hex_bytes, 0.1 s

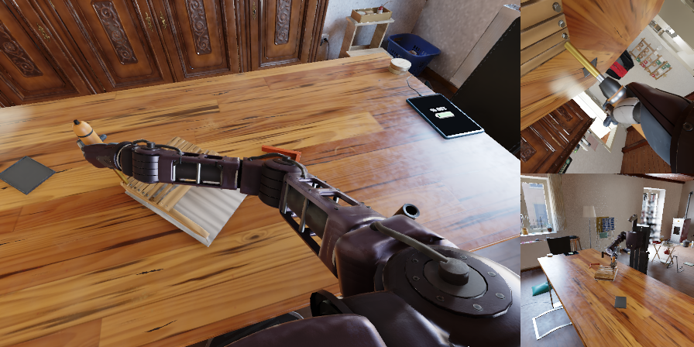R -379 395 397, -46 8 89, -86 19 -46, 0, tips 16 59 95, 18 62 105, 4 35 103, -10 47 101, -23 59 92. Base. Head -24 53. Camera 578, 0 80 60, 100 0 0

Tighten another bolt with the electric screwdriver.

7D47FE8007F67FD807FFF800800800800800800800800800800800800800800800800800800800800
